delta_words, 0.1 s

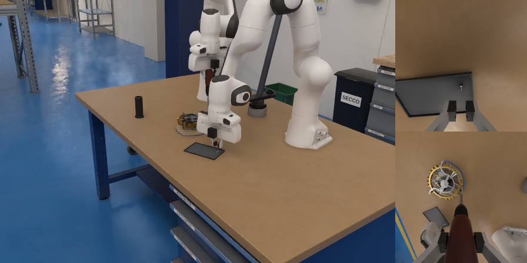R 60 446 1646, 0 100 0, 83 0 56, 35. L 95 668 1397, 0 100 0, 79 0 -61, 13. Camera 713, 1 40 92, 100 -2 0

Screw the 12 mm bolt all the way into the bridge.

R up 1 close 10 L down 1 tipaway 0 close 5
